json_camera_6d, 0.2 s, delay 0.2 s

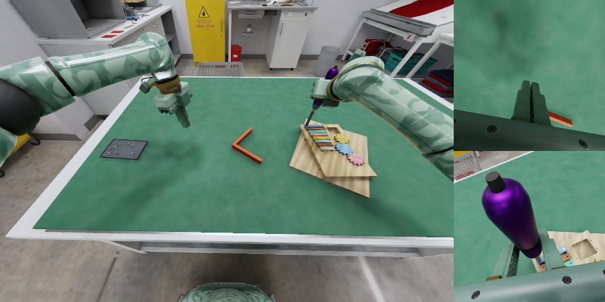R 335 -194 540, 19 -17 97, 97 17 -16, 31. L -143 -96 525, 15 69 71, 41 -70 59, 2. Base. Head 0 50. Camera 454, 0 -65 -76
{"right": {"position": [0.335, -0.194, 0.540], "rotation": [0.140, -0.969, -0.201, 0.972, 0.174, -0.159], "gripper": 0.031}, "left": {"position": [-0.143, -0.096, 0.525], "rotation": [-0.898, -0.202, 0.392, 0.413, -0.697, 0.586], "gripper": 0.002}, "base": [0.000, 0.000, 0.000], "head": [0.001, 0.867]}

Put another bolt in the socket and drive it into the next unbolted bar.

{"right": {"position": [0.334, -0.210, 0.524], "rotation": [0.131, -0.972, -0.194, 0.977, 0.160, -0.139], "gripper": 0.000}, "left": {"position": [-0.143, -0.096, 0.526], "rotation": [-0.898, -0.202, 0.392, 0.413, -0.697, 0.586], "gripper": 0.000}, "base": [0.000, 0.000, 0.000], "head": [0.001, 0.867]}
